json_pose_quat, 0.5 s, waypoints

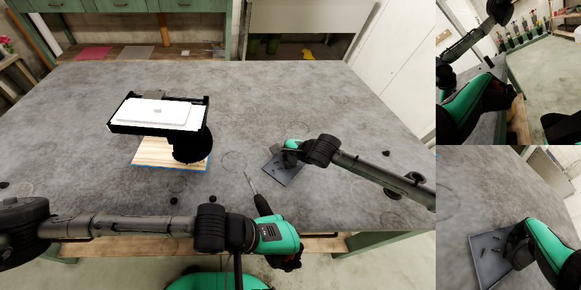R 494 -243 -1, -3 1 -100, 100 -9 -3, 0, tips 18 40 107, 19 53 107, 6 43 67, -10 40 59, -21 39 54. L 201 -151 61, -16 -31 -94, -20 94 -28, 0, tips 36 -65 102, 20 -36 71, 5 -35 70, -9 -31 65, -22 -31 60. Base. Camera 136 -1 531, 64 -1 -77, -1 -100 0
{"right": {"position": [0.494, -0.243, -0.001], "rotation": [0.013, -0.739, -0.674, 0.009], "gripper": 0.000, "thumb": [0.018, 0.040, 0.107], "index": [0.019, 0.053, 0.107], "middle": [0.006, 0.043, 0.067], "ring": [-0.010, 0.040, 0.059], "little": [-0.021, 0.039, 0.054]}, "left": {"position": [0.201, -0.151, 0.061], "rotation": [0.094, 0.088, -0.980, 0.151], "gripper": 0.000, "thumb": [0.036, -0.065, 0.102], "index": [0.020, -0.036, 0.071], "middle": [0.005, -0.035, 0.070], "ring": [-0.009, -0.031, 0.065], "little": [-0.022, -0.031, 0.060]}, "base": [0.000, 0.000, 0.000]}

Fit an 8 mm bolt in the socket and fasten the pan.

{"right": {"position": [0.493, -0.243, -0.004], "rotation": [0.014, -0.739, -0.674, 0.011], "thumb": [0.019, 0.043, 0.104], "index": [0.020, 0.050, 0.106], "middle": [0.006, 0.044, 0.065], "ring": [-0.010, 0.042, 0.057], "little": [-0.021, 0.041, 0.052]}, "left": {"position": [0.202, -0.151, 0.062], "rotation": [0.091, 0.087, -0.981, 0.150], "thumb": [0.035, -0.071, 0.099], "index": [0.022, -0.045, 0.054], "middle": [0.005, -0.042, 0.056], "ring": [-0.009, -0.044, 0.053], "little": [-0.022, -0.040, 0.050]}}
